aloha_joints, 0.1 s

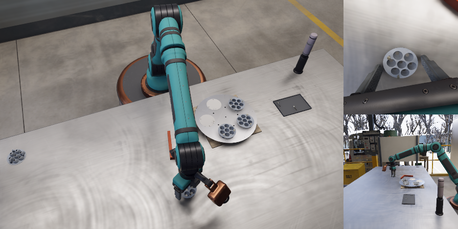R joints -9 28 80 0 71 -40, 908 136 23, 1 0 -100, -76 65 0, 87. Base. Camera 1384 87 1046, -63 -1 -78, -2 100 0
[-0.159, 0.490, 1.404, -0.001, 1.244, -0.701, 0.79, 0.000, 0.000, 0.000]

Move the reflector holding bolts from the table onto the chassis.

[-0.159, 0.490, 1.413, -0.003, 1.232, -0.700, 0.80, 0.000, 0.000, 0.000]
